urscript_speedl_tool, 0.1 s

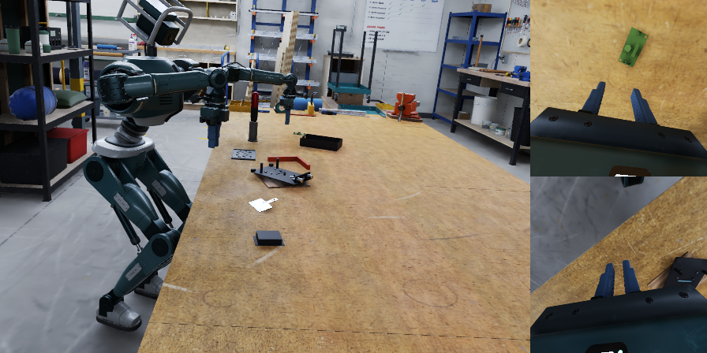R -143 367 1501, 0 100 0, 36 1 93, 16. L 143 449 2410, 0 100 0, -9 0 -100, 46. Base. Camera 511, 2 30 95, 100 -6 0

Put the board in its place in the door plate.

speedl(in_tool([0.000, 0.000, 0.000, 0.00, 0.00, 0.00]), a=5) # right
rq_move(217) # right
speedl(in_tool([0.000, 0.000, 0.000, 0.00, 0.00, 0.00]), a=5) # left
rq_move(147) # left
set_base([-0.006, 0.015, -0.04])
